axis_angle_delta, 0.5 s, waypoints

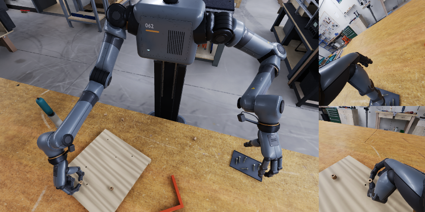R 686 -222 811, -11 50 -86, 99 -2 -14, 0, tips 17 34 108, 25 56 109, 6 45 63, -14 43 56. L 456 446 951, 0 0 -100, -90 -43 0, 96, tips 17 13 122, 29 -106 123, 6 -107 125, -18 -107 121. Base. Camera 780 136 1542, -63 -15 -76, -25 97 2

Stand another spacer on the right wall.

right position: -0.3 1.6 -1.2; rotation: 0.98 -0.19 0.07 0.5; thumb: 0.2 0.6 -0.3; index: 0.0 -0.5 -0.3; middle: 0.0 0.0 0.1; ring: 0.0 0.0 0.0
left position: 0.0 0.0 0.0
